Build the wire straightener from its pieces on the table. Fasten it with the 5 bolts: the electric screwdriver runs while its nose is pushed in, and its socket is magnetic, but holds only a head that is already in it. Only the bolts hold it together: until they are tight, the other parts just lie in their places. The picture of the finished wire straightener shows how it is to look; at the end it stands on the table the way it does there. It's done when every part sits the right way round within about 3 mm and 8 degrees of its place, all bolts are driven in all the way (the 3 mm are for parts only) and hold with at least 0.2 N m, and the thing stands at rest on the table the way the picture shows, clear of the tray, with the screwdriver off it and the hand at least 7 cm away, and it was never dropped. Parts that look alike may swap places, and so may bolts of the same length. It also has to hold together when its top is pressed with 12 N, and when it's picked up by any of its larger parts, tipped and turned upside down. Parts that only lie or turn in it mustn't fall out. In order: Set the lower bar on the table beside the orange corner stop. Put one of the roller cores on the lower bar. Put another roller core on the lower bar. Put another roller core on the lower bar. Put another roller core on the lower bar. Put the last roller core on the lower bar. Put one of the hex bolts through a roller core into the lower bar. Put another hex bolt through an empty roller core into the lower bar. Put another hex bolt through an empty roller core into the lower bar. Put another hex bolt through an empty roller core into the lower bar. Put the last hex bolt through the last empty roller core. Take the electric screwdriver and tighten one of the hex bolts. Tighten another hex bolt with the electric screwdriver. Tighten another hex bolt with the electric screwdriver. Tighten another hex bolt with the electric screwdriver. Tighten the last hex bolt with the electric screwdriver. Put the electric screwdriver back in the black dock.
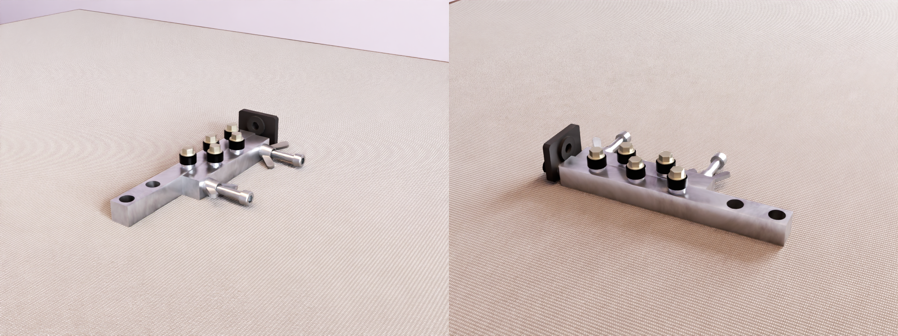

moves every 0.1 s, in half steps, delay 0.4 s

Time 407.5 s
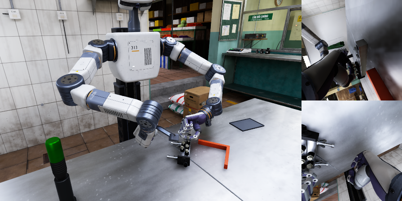C520 R501600416530537588444581484001t518535606i518559608m507543574r490540566l479539560e426546412 L538606415476542413596500474000t518460606i519445607m507455563r490457556l478459551e597558522

L500502500
hold
L499502498
hold
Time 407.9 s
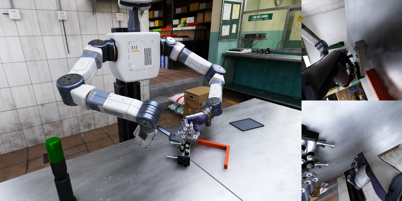C520 R501600416529537588444581484001t518535606i518559608m507543574r490540566l479539560e426546412 L538606415476542413596500474000t518460606i519445607m507455563r490457556l478459551e597559522

L500502496
L500502496498500501500
L498502496496500500500
L498502501494500501500
